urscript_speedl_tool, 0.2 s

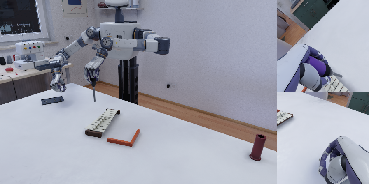R -506 523 1260, 50 85 -13, -25 0 -97, 0, tips 18 40 106, 19 52 108, 7 45 63, -10 43 56, -22 41 51. L -259 370 1078, 0 100 1, 69 -1 72, 27, tips 14 -23 124, 24 -65 125, 6 -65 125, -10 -44 56, -22 -42 51. Base. Camera 617, 0 38 93, 100 -1 0

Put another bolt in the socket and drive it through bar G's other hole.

speedl(in_tool([0.110, 0.011, 0.032, 0.23, 0.60, -0.31]), a=5) # right
rq_move(255) # right
set_thumb([0.000, 0.000, 0.000]) # right
set_index([0.000, 0.000, 0.000]) # right
set_middle([0.000, 0.000, 0.000]) # right
set_ring([0.000, 0.000, 0.000]) # right
set_little([0.000, 0.000, 0.000]) # right
speedl(in_tool([0.087, 0.030, -0.060, -0.03, 0.02, 0.38]), a=5) # left
rq_move(222) # left
set_thumb([0.000, 0.000, 0.000]) # left
set_index([0.000, 0.000, 0.000]) # left
set_middle([0.000, 0.000, 0.000]) # left
set_ring([0.000, 0.000, 0.000]) # left
set_little([0.000, 0.000, 0.000]) # left
set_base([0.000, 0.000, 0.00])
